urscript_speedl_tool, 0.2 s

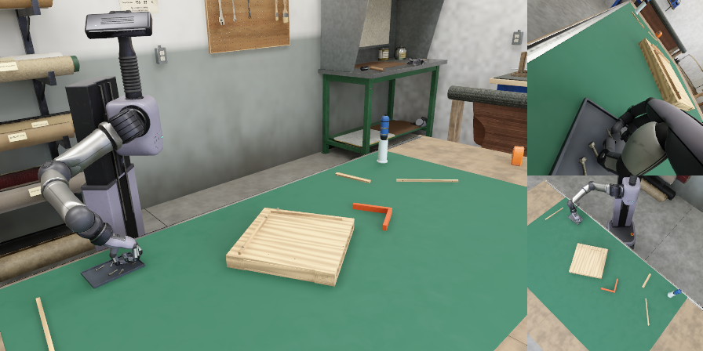R -417 653 1010, 0 100 0, 92 0 38, 3, tips 15 28 91, 15 51 92, 5 36 62, -8 34 55. Base. Camera 654, -2 37 93, 100 4 0

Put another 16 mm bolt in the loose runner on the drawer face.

speedl(in_tool([-0.001, -0.002, 0.002, 0.00, 0.00, 0.00]), a=5)
rq_move(255)
set_thumb([0.000, 0.016, -0.008])
set_index([0.006, -0.016, -0.008])
set_middle([0.000, 0.000, -0.005])
set_ring([0.000, 0.000, 0.000])
set_base([0.000, 0.000, 0.00])
